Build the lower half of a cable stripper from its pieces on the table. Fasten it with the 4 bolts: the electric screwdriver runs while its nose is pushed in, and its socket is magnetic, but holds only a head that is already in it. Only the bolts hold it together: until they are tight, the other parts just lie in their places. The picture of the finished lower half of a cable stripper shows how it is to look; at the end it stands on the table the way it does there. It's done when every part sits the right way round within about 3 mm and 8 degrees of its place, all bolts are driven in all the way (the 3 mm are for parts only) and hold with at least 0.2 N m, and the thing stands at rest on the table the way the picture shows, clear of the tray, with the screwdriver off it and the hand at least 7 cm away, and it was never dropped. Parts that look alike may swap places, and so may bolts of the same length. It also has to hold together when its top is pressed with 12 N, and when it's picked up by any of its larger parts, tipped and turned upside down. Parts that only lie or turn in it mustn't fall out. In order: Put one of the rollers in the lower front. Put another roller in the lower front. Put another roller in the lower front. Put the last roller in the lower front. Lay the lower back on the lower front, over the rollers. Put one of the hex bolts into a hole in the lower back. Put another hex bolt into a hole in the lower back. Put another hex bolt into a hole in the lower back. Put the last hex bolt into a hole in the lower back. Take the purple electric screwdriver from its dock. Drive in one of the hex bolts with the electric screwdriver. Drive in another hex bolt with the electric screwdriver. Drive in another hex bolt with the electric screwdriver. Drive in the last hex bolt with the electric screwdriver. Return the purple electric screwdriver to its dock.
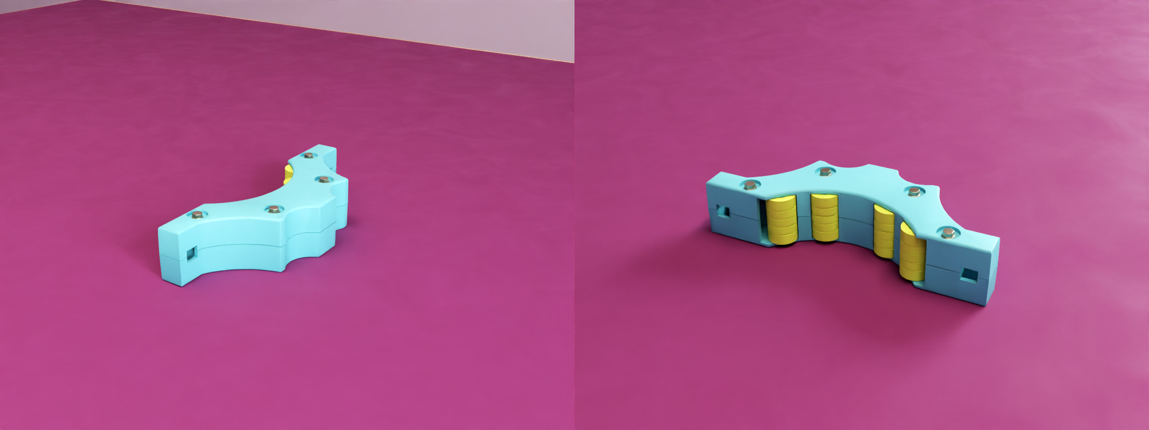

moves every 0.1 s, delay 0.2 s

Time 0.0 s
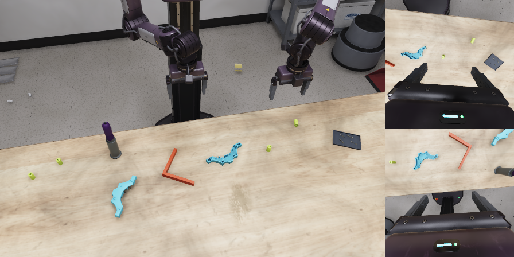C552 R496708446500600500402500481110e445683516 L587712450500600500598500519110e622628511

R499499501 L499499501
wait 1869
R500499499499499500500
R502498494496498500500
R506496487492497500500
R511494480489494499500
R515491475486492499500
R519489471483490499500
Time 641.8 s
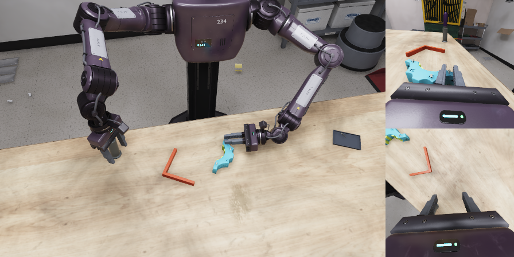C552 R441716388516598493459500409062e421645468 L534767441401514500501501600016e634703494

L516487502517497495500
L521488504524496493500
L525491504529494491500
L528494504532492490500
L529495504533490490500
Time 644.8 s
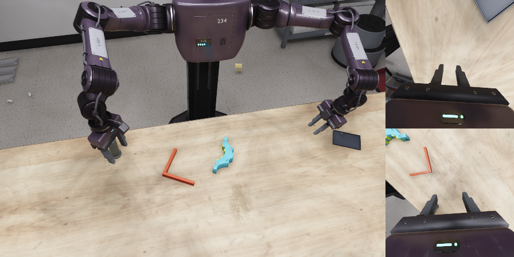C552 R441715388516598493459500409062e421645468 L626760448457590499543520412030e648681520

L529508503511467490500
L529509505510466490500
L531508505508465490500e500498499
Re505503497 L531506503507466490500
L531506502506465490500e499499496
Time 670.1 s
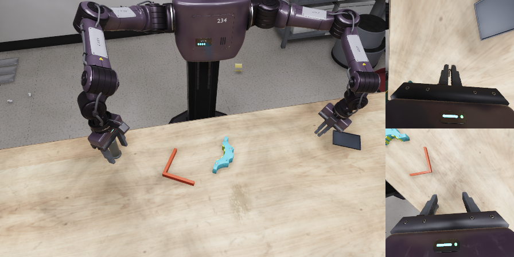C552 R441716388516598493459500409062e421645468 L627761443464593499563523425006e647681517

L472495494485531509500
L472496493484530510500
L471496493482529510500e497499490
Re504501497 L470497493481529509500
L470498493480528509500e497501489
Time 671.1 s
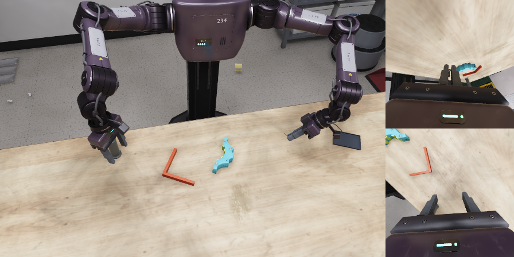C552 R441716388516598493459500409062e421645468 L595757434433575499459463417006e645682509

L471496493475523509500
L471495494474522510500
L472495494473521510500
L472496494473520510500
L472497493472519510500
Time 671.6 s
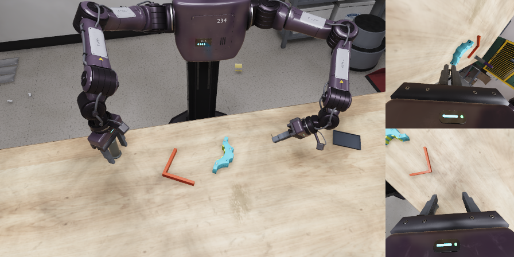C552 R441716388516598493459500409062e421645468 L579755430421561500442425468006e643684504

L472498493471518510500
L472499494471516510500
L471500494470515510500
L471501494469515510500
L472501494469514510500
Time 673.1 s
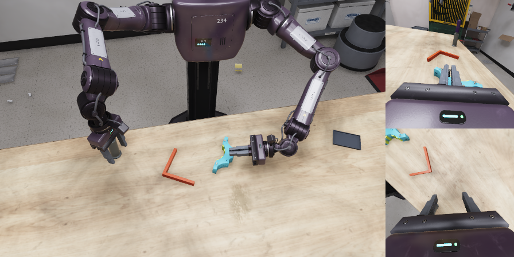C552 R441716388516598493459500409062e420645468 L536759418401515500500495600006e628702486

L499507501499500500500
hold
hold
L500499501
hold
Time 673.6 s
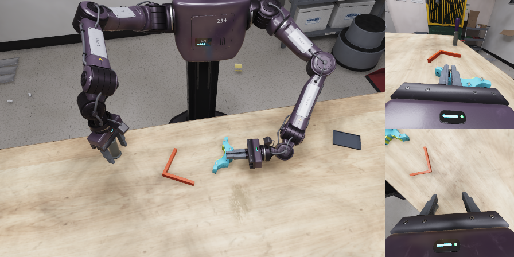C552 R441716388516598493459500409062e420645468 L534762418401513500500502600006e625705485

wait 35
L501500500
L501502500499500500500
L501503501
L501502501499500500500
L501501501
L500501501
L500501501
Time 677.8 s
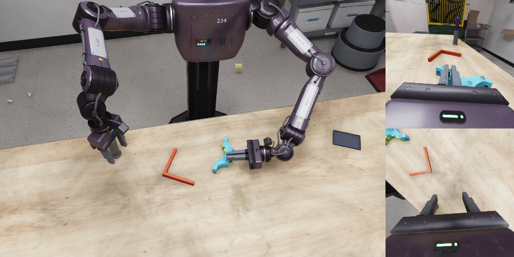C552 R441716388516598493459500409062e420645468 L534764417401513500500503600006e624706484

L499501502
hold
L499500501
hold
L501500501
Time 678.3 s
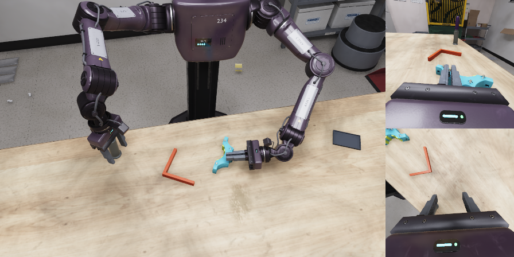C552 R441716388516598493459500409062e420645468 L534764417401513500500503600006e624706484

L502500501
L502500502
hold
L500500502
hold
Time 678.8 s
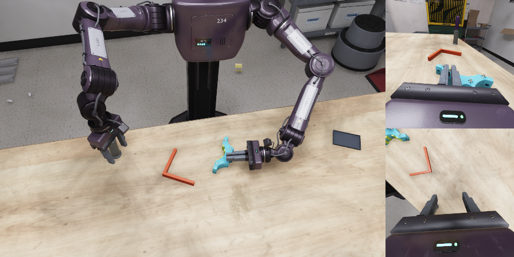C552 R441716388516598493459500409062e420645468 L534765417401513500500503600006e624706484

L499500502
L500500501
L500501501
L500502501
L500502501
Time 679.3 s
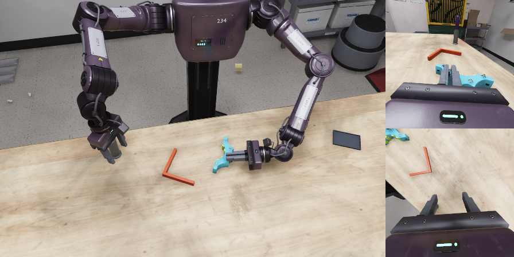C552 R441716388516598493459500409062e420645468 L534765417401513500500503600006e624707484

L500503501
L500503501
L500503501
L501502500
hold
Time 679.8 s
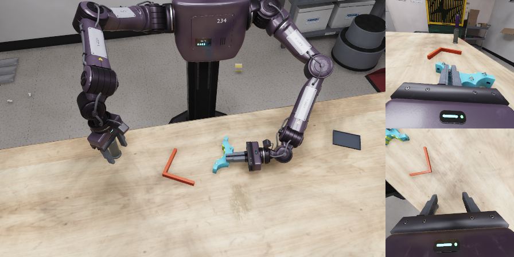C552 R441716388516598493459500409062e420645468 L534767417401513500501503600006e623708484

hold
L500499501
hold
hold
hold
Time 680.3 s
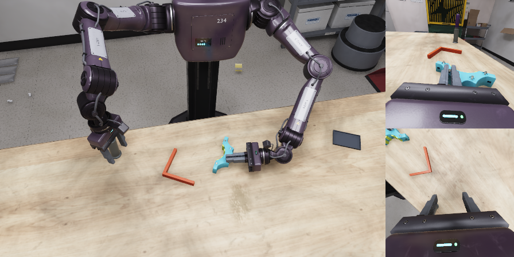C552 R441716388516598493459500409062e420645468 L534768417401513500501503600006e622708484

hold
hold
hold
hold
hold
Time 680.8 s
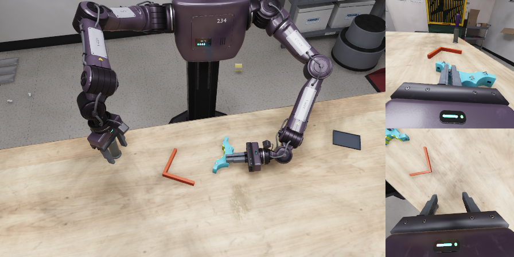C552 R441716388516598493459500409062e420645468 L534768417401513500501503600006e622708484

hold
hold
hold
hold
hold
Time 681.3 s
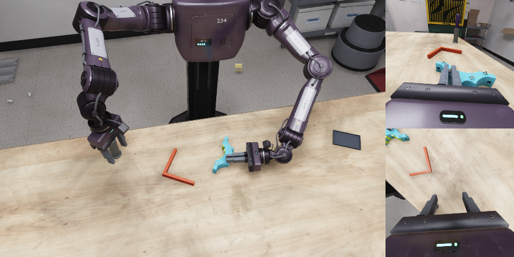C552 R441716388516598493459500409062e420645468 L534768417401513500501503600006e622708484

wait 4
L500499501499500500514
L500499501499500500510
L501499501500500500500
hold
hold
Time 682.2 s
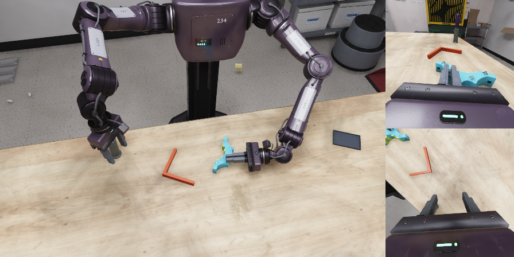C552 R441716388516598493459500409062e420645468 L534768417401513500501504600006e622708484

hold
hold
hold
hold
hold
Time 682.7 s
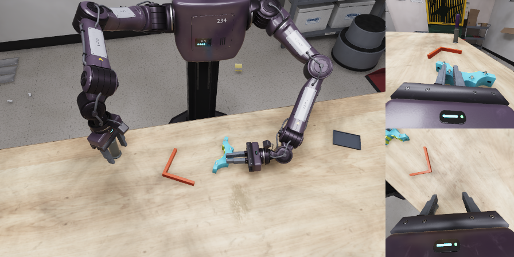C552 R441716388516598493459500409062e420645468 L534768417401513500501503600016e622708484

hold
hold
hold
hold
hold
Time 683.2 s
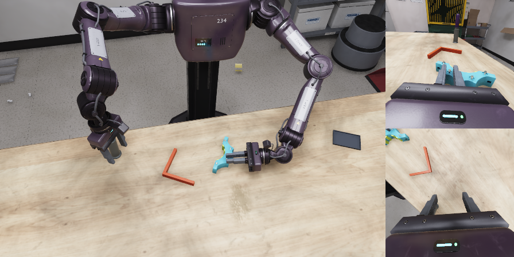C552 R441716388516598493459500409062e420645468 L534768417401513500501503600016e622708484

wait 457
L500497501
L501494501
L502491501502498497500
L503489500504496493538
L504490499506492490500
L506493499508489486500e516476506
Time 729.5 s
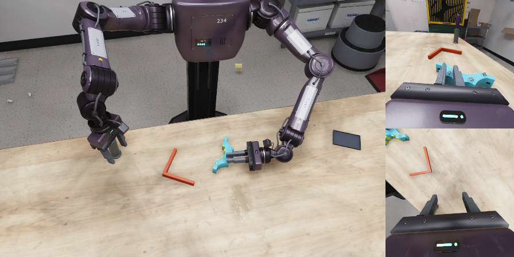C552 R441716388516598493459500409062e420645468 L534766417401515499499502600016e624706484

L508496498510486484500
L510497497510483484500
L511498497509480484500
L511498497508479485500
L511498497507477487500
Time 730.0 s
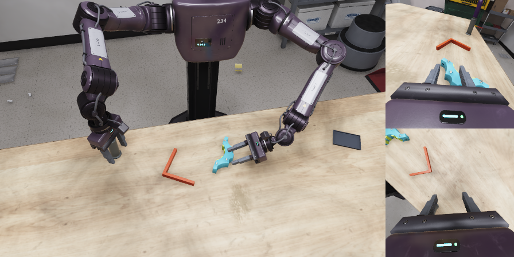C552 R441716388516598493459500409062e421645468 L538763416411541482475489596054e633694489

L512497497505476488500
L512496496503475490500
L512496496502475492500
L511496496500474493500
L512496496498473494500
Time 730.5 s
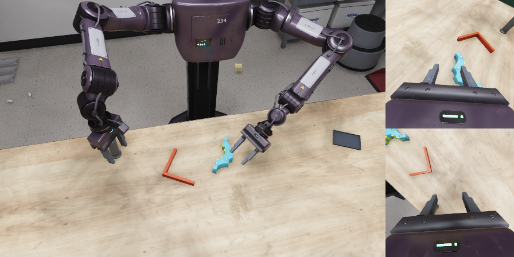C552 R441716388516598493459500409062e421645468 L544761414438563454434489574054e638689495

L512495496496474496500e495503493
L512494496493474498500
L511494497492476499500
L510495498492480500500
L507495498493485500500
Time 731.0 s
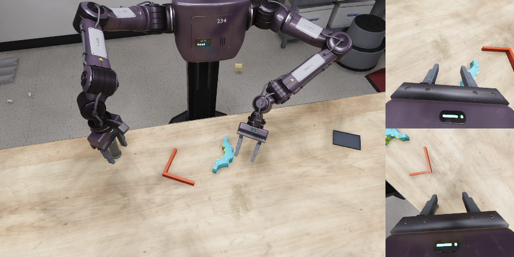C552 R441716388516598493459500409062e421645468 L550759411473564428406498534054e637691494

L505497500495490500500
L503498500497495500500
L501499501499498500500
L501500501
hold
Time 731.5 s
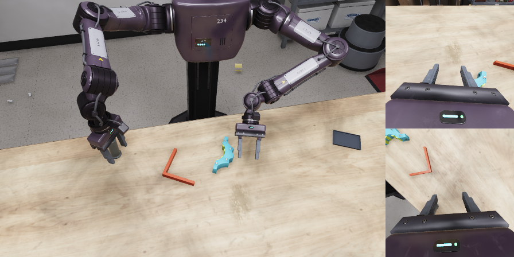C552 R441716388516598493459500409062e421645468 L554757410492556417400500509054e635694491

hold
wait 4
B498503496
B492509482
B484517464
B477525450
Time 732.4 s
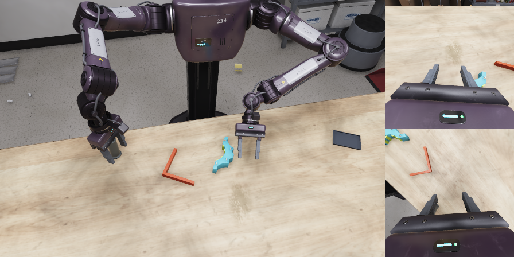C552 R441716388516598493459500409062e421645469 L554757410493556418400500509054e635694491

B473529443
B474529442
B477526449
B483519461
B491510479
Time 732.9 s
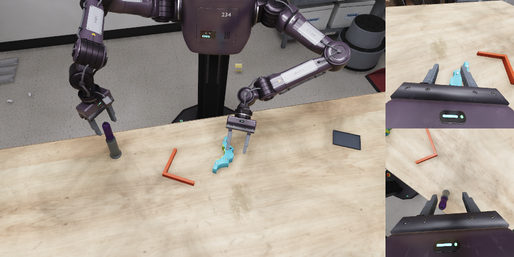C552 R426715418515598489443500418062e421645500 L541757419478556420404500527054e635694483

hold
hold
hold
hold
hold
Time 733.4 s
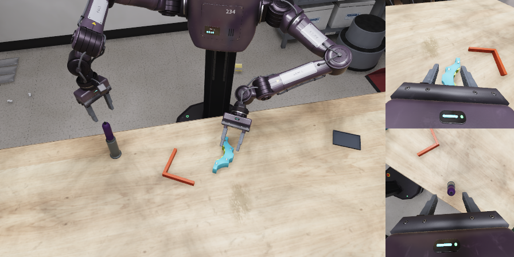C552 R422716429514598489437500422062e423645512 L536758422472556422406500534054e635695480

hold
hold
hold
hold
hold
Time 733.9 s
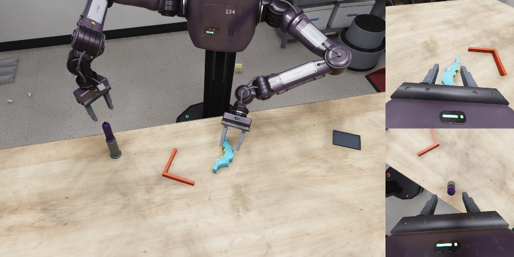C552 R422715430514598489437500422062e423645512 L536757422472556422406500534054e635694480

hold
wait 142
R501500501 L501500501
R501504500 L501503501
R501509499 L501506500
R501513499 L501510500
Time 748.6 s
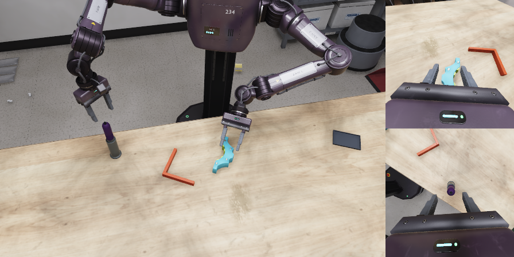C552 R422716430514598489437500422062e423645512 L536758422472556422406500534054e635694480

R501515500 L501512501
R501513500 L502510501
R501510500 L502507500
R501505501
hold
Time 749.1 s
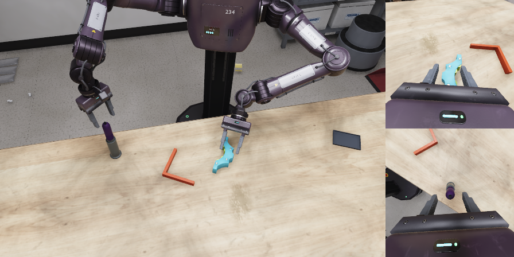C552 R422723429514598489437500422062e421648511 L537763422472556422406500534054e634695479

hold
hold
L501500501
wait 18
R500500501
R500504501
R501509502
R501514502
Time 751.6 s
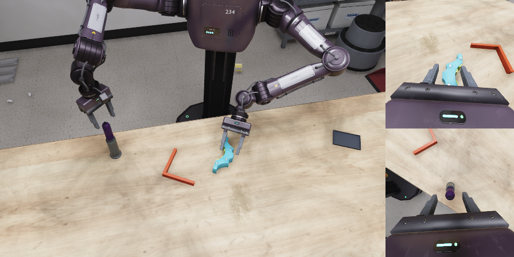C552 R421724429514598489437500422062e421649511 L537764422472556422406500534054e634696479

R500519501500500500482
R499525502
R499527502
R500526502
R501522501
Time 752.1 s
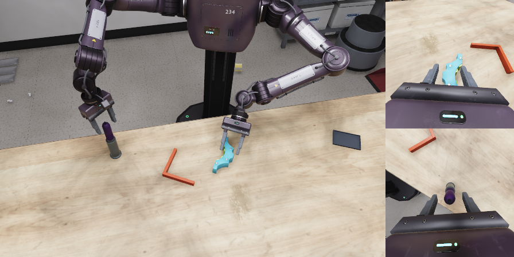C552 R421734429514598489437501422062e419653511 L537764422472556422406500534054e634696479

R502517501
R503511501
R502506501
R501502501
hold
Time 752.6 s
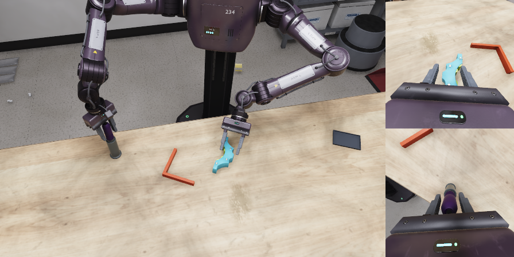C552 R421745429514598489437501422044e418659510 L537764422472556422406500534054e634696479

hold
R500499501500500501460
R500499501500500501460
R501499501500500500460
hold
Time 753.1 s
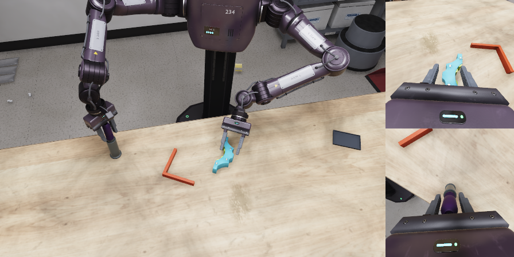C552 R421746429513599489437500422044e418659510 L537764422472556422406500534054e634696479

hold
R501499501500500500464
hold
hold
hold
hold
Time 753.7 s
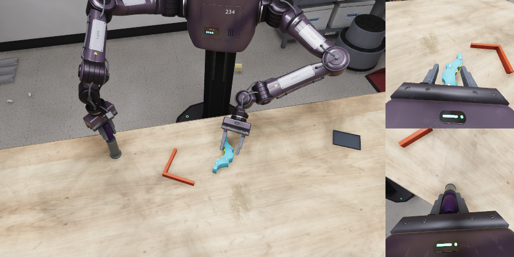C552 R421746429514598489437500422029e418659510 L537764422472556422406500534054e634696479

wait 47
R501495501 L500501501
R501490501 L500504500
R501482501 L501507501500501500500
R502475501 L502508501500501501493
R502469501 L501509501
R501465501 L501510501
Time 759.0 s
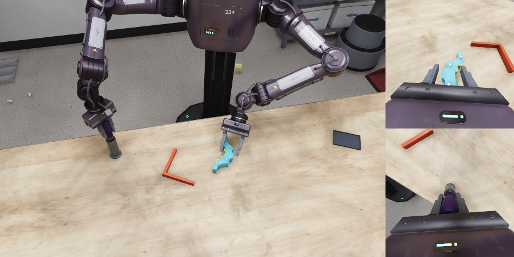C552 R421741429514598489437500422029e418658510 L537766421471556422406500535054e633696479

R501465501 L501508500
R503465502 L501506500500500500504
R508466502 L501504501
R514466500500499500500 L501502502500500500460
R525466498500498500500e517480493 L501501501500500500460
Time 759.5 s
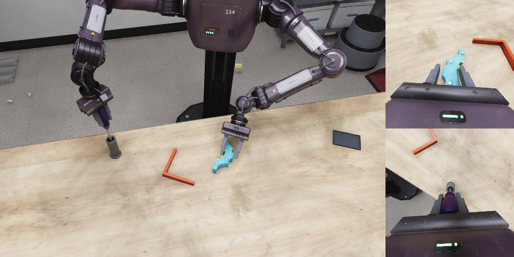C552 R422723429514598489437500422029e420651511 L537771421471556422406500535047e632697478

R534467496500497500500e522475493 L501500501500500500460
R541469494500496501500e525476491 L501499501
R545470493500496501500
R545474492500496500500e530482487 L501499501500500500490
R544479491500496499500 L501499501500500500490
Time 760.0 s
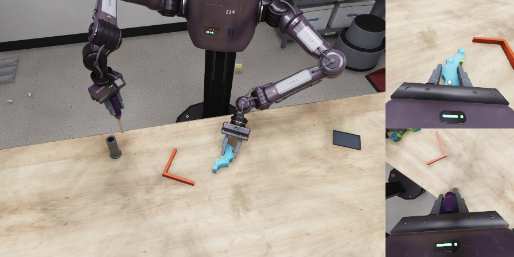C552 R439706426514599490441500419029e429639510 L537771421471556423406500535038e631698478

R546484491500496500500 L501499501499500500490
R549491491500496500500
R551499492500495500500e525499484 L500500500500500500500
R551504493500495500500 L501501500
R552506494500495500500 L501503501501500500500
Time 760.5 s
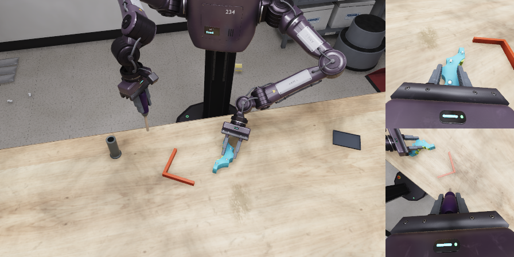C552 R464698421514599492448500415029e443633503 L537771421471556422406500535037e631698478

R552508494500496499500 L501505501
R549512494500496499500 L501506501
R546517494500496500500 L501507501501500499500
R544523493499496500500e524512485
R542528493499496500500
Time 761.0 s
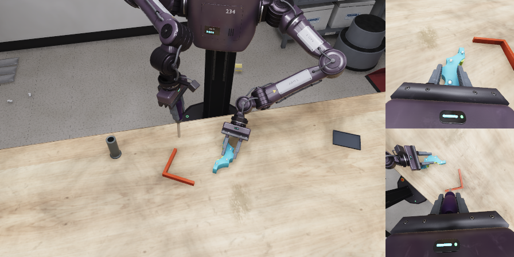C552 R492703417515599493455501411029e456635495 L537771421471556423406499535037e631698478

R540532496500496500500
R538534497500497499500
R535534496500497499500
R532533494500497500500
R525529495499498500500
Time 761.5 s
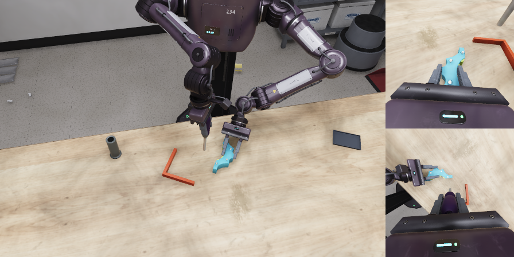C552 R515721414516599494461501408029e468644487 L537771421471556423406499535037e632698478

R518524497499498499500
R508515499
R502509501
hold
hold
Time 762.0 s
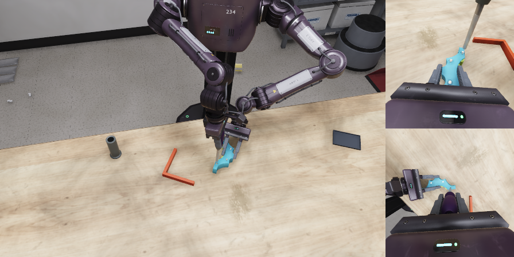C552 R526734412516598494465501406029e477653482 L537771421470556423406499535037e632698478

hold
R499499501
hold
hold
hold
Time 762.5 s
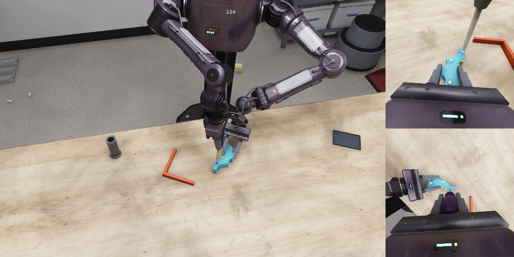C552 R526735412516598494465501406029e477654482 L537771421471556423406499535037e631698478

hold
hold
hold
hold
hold
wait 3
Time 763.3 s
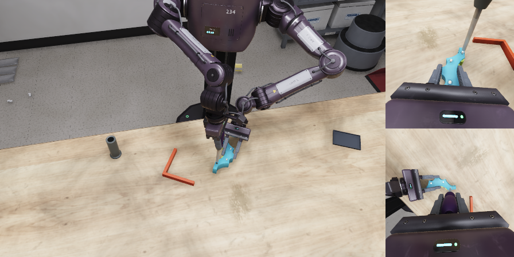C552 R526735412516598494465501406029e477654482 L537771421470556423406499535037e631698478

hold
hold
hold
hold
hold
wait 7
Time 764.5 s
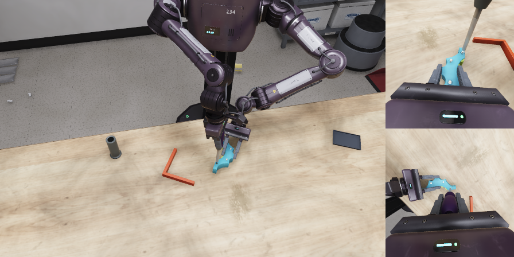C552 R526735412516598494465501406029e477654482 L537771421471556423406499535037e631698478

hold
hold
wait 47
R499500501
R499501501500500501500
R500502501
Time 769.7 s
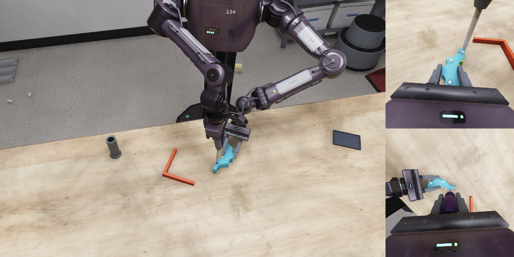C552 R526735412516598494465501406029e477654482 L537771421471556423406499535037e631698478

R500503501
R499503501
R498502501
R498501501
R499501501
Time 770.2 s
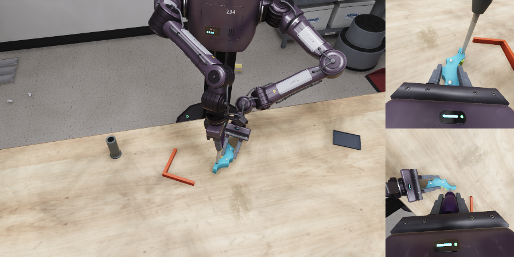C552 R526736412515599494465500406029e477655482 L537771421470556423406499535037e631698478

R499502501
R499502501
R499503501
R499505501
R499506501
